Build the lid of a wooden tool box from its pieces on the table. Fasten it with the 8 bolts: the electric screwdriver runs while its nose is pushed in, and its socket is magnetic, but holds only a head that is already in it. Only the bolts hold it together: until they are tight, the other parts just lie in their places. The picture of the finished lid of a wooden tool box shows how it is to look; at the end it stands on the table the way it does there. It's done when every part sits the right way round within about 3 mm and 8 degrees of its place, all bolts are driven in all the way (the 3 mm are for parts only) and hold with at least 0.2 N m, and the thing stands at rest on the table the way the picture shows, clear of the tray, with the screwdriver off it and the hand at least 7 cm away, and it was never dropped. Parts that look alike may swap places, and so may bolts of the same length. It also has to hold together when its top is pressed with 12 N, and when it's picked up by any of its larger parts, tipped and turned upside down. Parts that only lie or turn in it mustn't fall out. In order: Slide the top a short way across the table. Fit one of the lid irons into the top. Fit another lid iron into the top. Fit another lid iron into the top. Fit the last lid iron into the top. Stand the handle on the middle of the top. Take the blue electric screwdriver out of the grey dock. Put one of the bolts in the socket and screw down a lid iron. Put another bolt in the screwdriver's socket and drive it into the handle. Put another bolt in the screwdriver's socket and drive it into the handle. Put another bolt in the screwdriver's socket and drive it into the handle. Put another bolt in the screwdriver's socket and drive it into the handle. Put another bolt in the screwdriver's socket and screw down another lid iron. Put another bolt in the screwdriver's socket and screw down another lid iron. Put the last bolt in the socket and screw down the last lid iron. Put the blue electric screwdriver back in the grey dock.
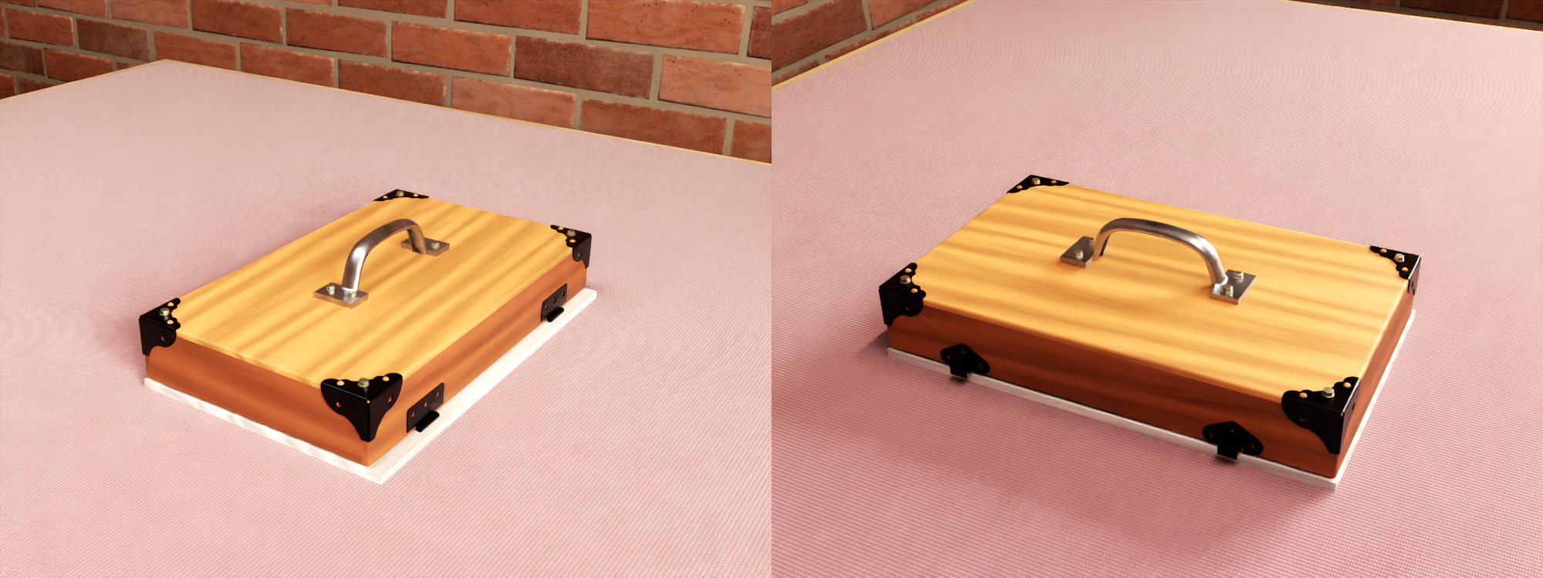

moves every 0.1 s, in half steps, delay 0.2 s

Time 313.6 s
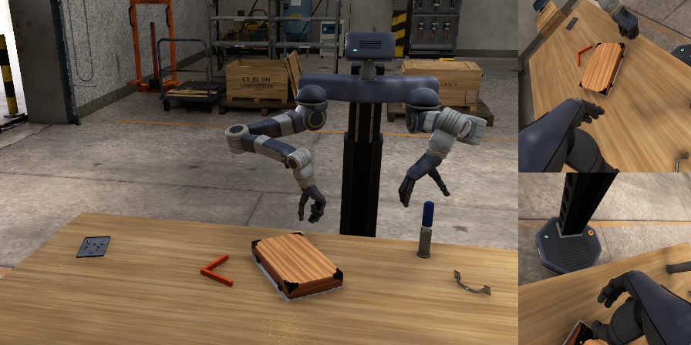C520 R541707686472594479586534538028t515525624i524568626m506568625r490540566l479539559e479645735 L620652606528595490593470479096t515512623i521395624m504394626r487394622l472397603e669617663

hold
Lt500498501i500501501m500501500r500501500l500501500
L510508501501496501500t500491501i500509501m500509500r500509500l501507504
L523520499500492503500t500490501i500512501m500512500r500512500l501508505
L535534497500486506500t500487501i500513500m500511500r500512500
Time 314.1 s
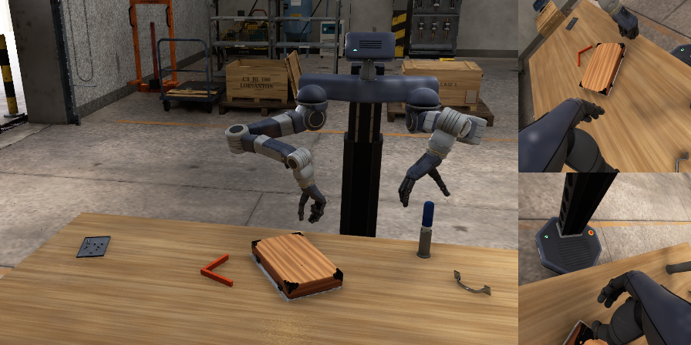C520 R541707686472594479586534538028t515525624i524568626m506568625r490540566l479539559e479645735 L621652606528595490593470479096t515511623i521396625m504394625r487394622l472396602e670617663

L546544493502480507500i500512500m500512500r500512500l500507503
L555554490502476510500i500512500m500512500r500512500l500508503
L562562488502474510500i500512500m500512500r500512500l500515503
L566568489502472510500t500498498i500512500m500512500r500512500l500516501e552542523
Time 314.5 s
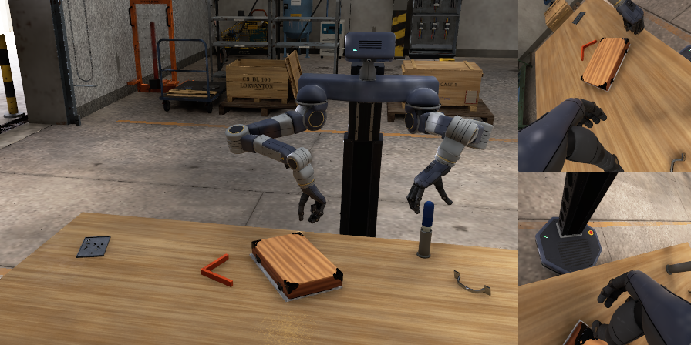C520 R541707686472594479586534538028t515525624i524568626m506568625r490540566l479539559e479645736 L628660605525597495596474490071t515497627i521413625m504410626r487410622l472406607e679625665

L566570489501470511500t500493499i500505500m500511500r500510500l500512500
L566570489499470510500t500490500i500505500m500505500r500505500l500503500
L567568491498470511500t500489500i500502500m500504500r500503500l500501500
L566568489498470511500t500499500i500501500m500501500
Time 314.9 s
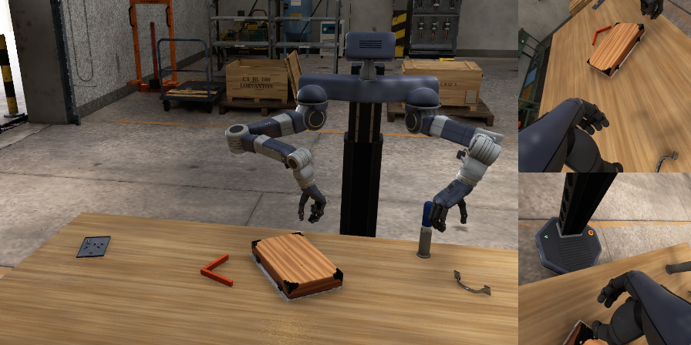C520 R541707686472594479586534538028t515525624i524568626m506568625r490540566l479539559e479645736 L642676602518598501598482511053t515492624i521425625m504425626r487424622l472423609e691635671

L567568488498470511500t501490499i500507499m500505499e530542529
L563566489498472509500t502476495i500513497m500507498
L560562492498474509500t503466491i499518495m500509497
L553556494496476507500t499502501i500494501m500497501
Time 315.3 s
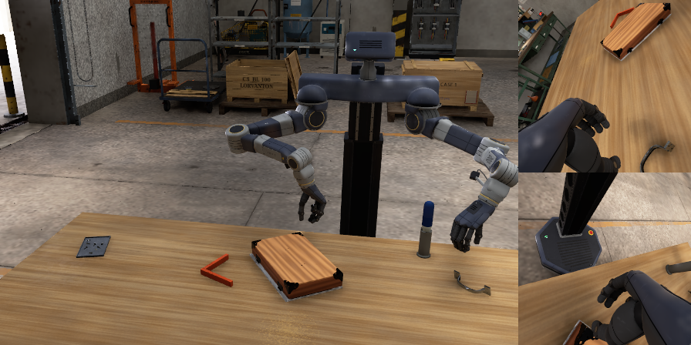C520 R541707686472594479586535538028t515525624i524568626m506568625r490540566l479539559e479645736 L657691599509600503594490534039t515483624i521430625m504428625r488426622l472424609e698645678

L548548494496478507500
L541540493497482506500
L534534495496486504500
L525526496497488503500
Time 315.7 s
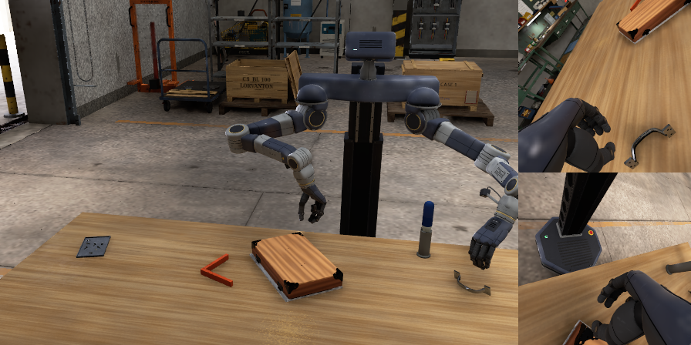C520 R541707686472594479586535538028t515525624i524568626m506568625r490540566l479539559e479645736 L669704597502600502586497551035t515477624i521428625m504427625r488426622l472424609e700652683

L520520499497490503500
L513512501499494501500
hold
hold
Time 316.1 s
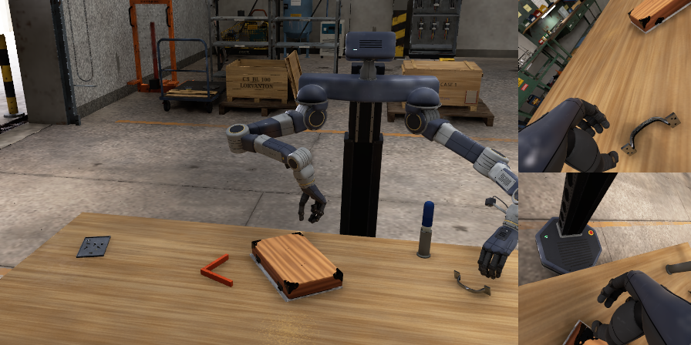C520 R541707686472594479586535538028t515525624i524568626m506568625r490540566l479539559e479645735 L673709596500600500582500557037t515479625i521427625m504427626r488426622l472424609e701655685

hold
hold
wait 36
L502506504e501496499
L506518505
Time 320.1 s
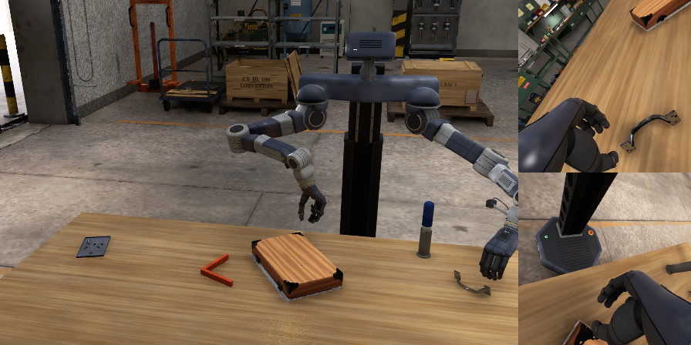C520 R541707686472594479586535538028t515525624i524568626m506568625r490540566l479539559e479645735 L673709596500600500582500557037t515479625i521427625m504427626r488426622l472424609e701655685

L509528508
L508534509500498500500
L509534508
L506530505
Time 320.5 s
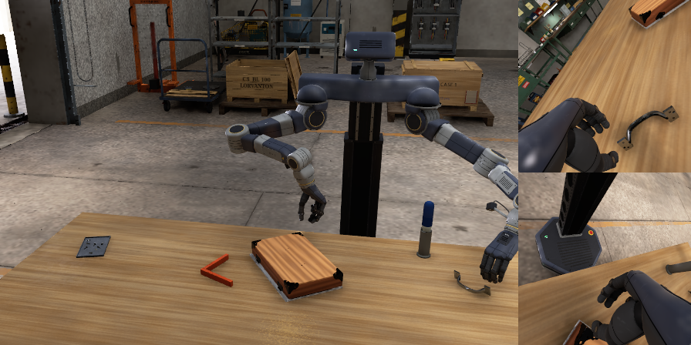C520 R541707686472594479586534538028t515525624i524568626m506568625r490540566l479539559e479645735 L675714597500600500582500557037t515479625i521427625m504427626r488426622l472424609e701657686

L502522504
L500518503
L504512504
L507504507
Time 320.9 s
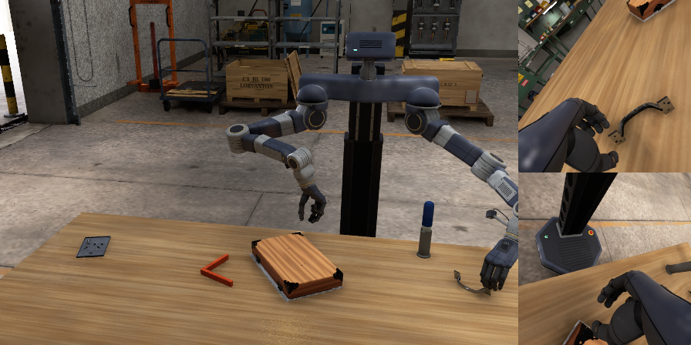C520 R541707686472594479586535538028t515525624i524568626m506568625r490540566l479539559e479645735 L676720598500600500582499558037t515479625i521427625m504427626r488426622l472424609e700660686

L512498511
L513498512
L513498512
L513498512
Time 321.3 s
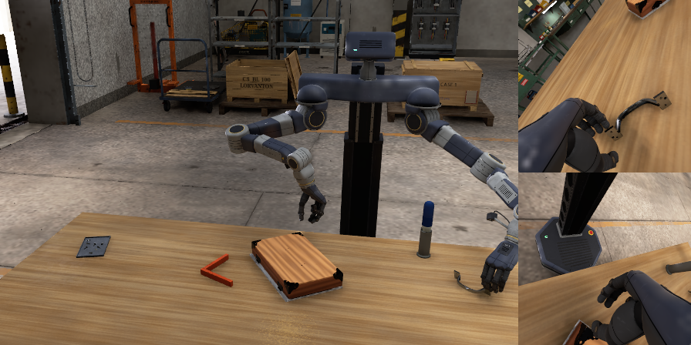C520 R541707686472594479586535538028t515525624i524568626m506568625r490540566l479539559e479645735 L678721599500600500582500558038t515479625i521426625m504427626r488426622l472424609e701660687

L513498512
L513500512i500501500
L513500512
L512502511
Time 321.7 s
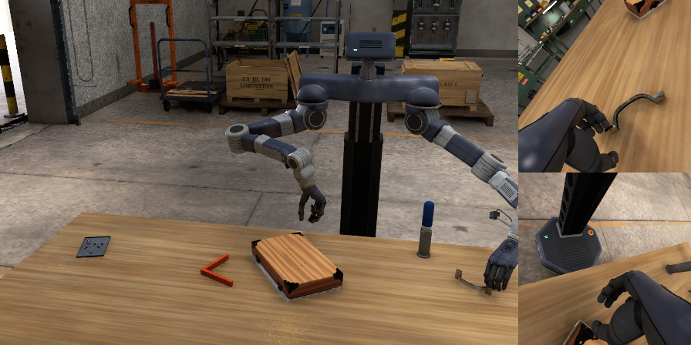C520 R541707686472594479586535538028t515525624i524568626m506568625r490540566l479539559e479645735 L681721601500600500582500558038t515479625i521426625m504427626r488426622l472424609e702661689

L510504509
L511504512
L511504512
L512506511
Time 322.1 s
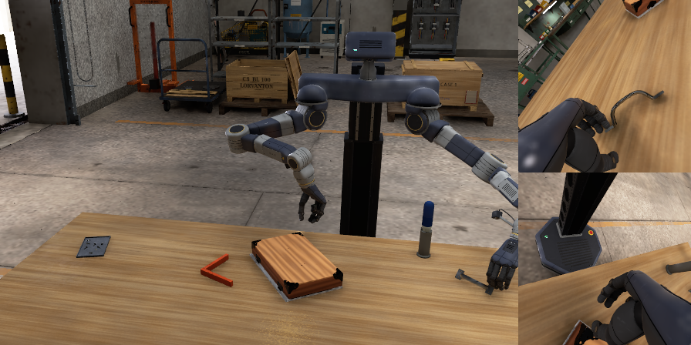C520 R541707686472594479586535538028t515525624i524568626m506568625r490540566l479539559e479645735 L683722603500600500582500558038t514480625i521427625m504427626r488426622l472424609e703662691

L509496508e507494504
L503478505
L495462506
L482456511
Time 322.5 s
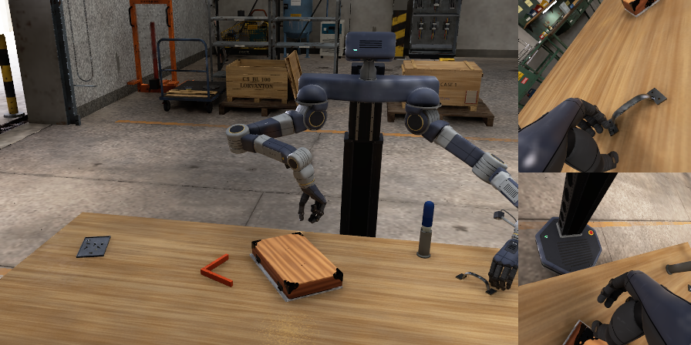C520 R541707686472594479586534538028t515525624i524568626m506568625r490540566l479539559e479645735 L686722604500600500582500558038t514480625i521427625m504427626r488426622l472424609e705661693

L467454519
L455458527
L451464528e517496520
L455472527
